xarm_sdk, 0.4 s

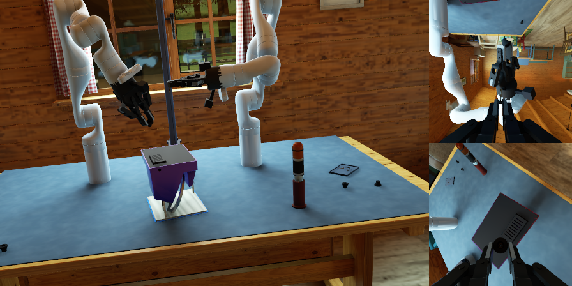R 441 -78 334, -9 42 -90, 67 -64 -37, 23. L 430 31 431, 0 -100 -5, 100 0 -3, 6. Camera 1786 22 599, -96 8 -27, 11 99 -8
right.set_servo_cartesian([441.0, -78.3, 333.6, -157.7, -13.0, 40.8])
right.set_gripper_position(231)
left.set_servo_cartesian([429.8, 31.0, 430.8, -150.2, 86.9, 119.9])
left.set_gripper_position(60)

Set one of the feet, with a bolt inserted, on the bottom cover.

right.set_servo_cartesian([434.8, -49.1, 367.0, -162.4, -28.9, 60.7])
right.set_gripper_position(0)
left.set_servo_cartesian([429.8, 30.9, 430.9, -150.6, 86.9, 119.5])
left.set_gripper_position(0)
